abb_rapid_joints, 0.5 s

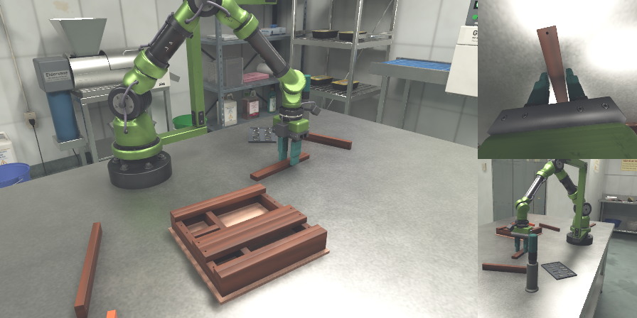R joints -44 36 19 104 -29 50 146, 220 362 22, 0 -1 -100, 100 5 0, 35. Camera 847 -312 432, -72 56 -41, 62 78 -2
MoveAbsJ [-44.3,36.1,18.6,104.1,-29.5,49.6,146.3], vmax, fine, tool0;
g_MoveTo 34.6;

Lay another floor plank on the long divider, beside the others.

MoveAbsJ [-44.1,35.3,18.8,104.0,-29.3,50.5,145.7], vmax, fine, tool0;
g_MoveTo 0.0;
